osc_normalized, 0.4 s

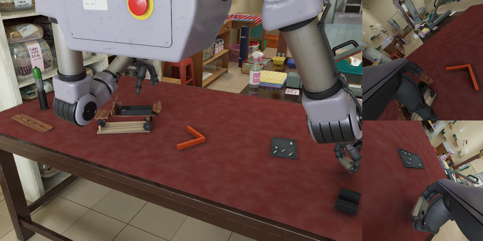R 535 -440 812, 16 -21 -97, 79 61 0, 51, tips 14 14 124, 23 79 126, 5 80 125, -12 43 56, -28 40 51. L 450 301 1001, 0 0 -100, -100 0 0, 96, tips 15 12 123, 26 -105 124, 5 -106 126, -11 -40 67, -27 -36 61. Base. Camera -502 -326 1391, 81 40 -43, 44 -90 -1

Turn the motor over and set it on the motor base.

[-0.012, 0.073, 0.044, 0.069, 0.051, 0.000, 0.25, 0.006, -0.001, 0.000, 0.000, 0.000, 0.000, 0.000, 0.000, 0.000, 0.000, 0.000, 0.000, 0.000, 0.000, 0.000, 0.017, -0.084, 0.049, -0.044, -0.067, -0.083, -0.76, 0.000, -0.077, 0.008, -0.004, 0.074, 0.007, 0.000, 0.040, 0.001, 0.000, 0.000, 0.000, 0.000, 0.000, 0.000, 0.000, 0.000, 0.000]
